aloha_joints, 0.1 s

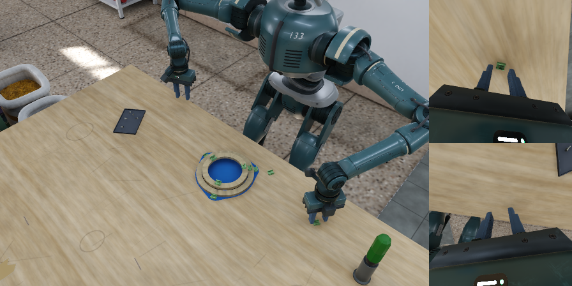R joints 102 73 -113 129 -95 79 33, 340 -288 872, 0 0 -100, 38 -92 0, 33. L joints 76 75 -96 102 -98 72 83, 406 405 794, 0 0 -100, -81 58 0, 34. Torso joints 350. Base. Camera 1043 619 1759, -48 -51 -72, -70 71 -3
[1.323, 1.306, -1.669, 1.778, -1.710, 1.259, 1.449, 0.31, 1.786, 1.274, -1.979, 2.249, -1.650, 1.372, 0.578, 0.30, 0.350, 0.000, 0.000, 0.000]

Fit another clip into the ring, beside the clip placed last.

[1.319, 1.304, -1.671, 1.775, -1.712, 1.254, 1.444, 0.31, 1.786, 1.274, -1.979, 2.249, -1.650, 1.372, 0.578, 0.31, 0.350, 0.000, 0.000, 0.000]
